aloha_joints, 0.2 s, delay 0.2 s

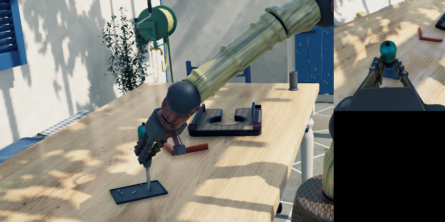R joints -36 -29 74 75 -57 57 105, 565 148 126, 59 -44 -68, -61 -79 -1, 30. Torso joints 2. Base. Camera 21 1320 591, 36 -89 -26, -93 -36 -8
[-0.627, -0.499, 1.299, 1.318, -0.986, 1.000, 1.841, 0.23, 0.002, 0.000, 0.000, 0.000]

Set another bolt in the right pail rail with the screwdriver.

[-0.566, -0.614, 1.303, 1.442, -1.035, 0.800, 1.682, 0.00, 0.002, 0.000, 0.000, 0.000]
